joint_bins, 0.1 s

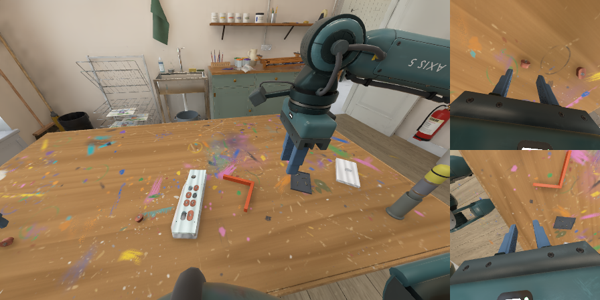R joints 120 54 -92 122 -64 99 -9, 342 -198 1042, 1 1 -100, 98 -20 1, 33. L joints 81 74 -87 66 -90 83 -167, 445 582 839, 0 -1 -100, -36 93 0, 50. Torso joints 322. Base. Camera 115 -16 1265, 79 -15 -60, -18 -98 0

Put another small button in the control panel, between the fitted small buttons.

128 128 128 128 128 128 128 76 128 128 128 128 128 128 128 93 128 128 128 128
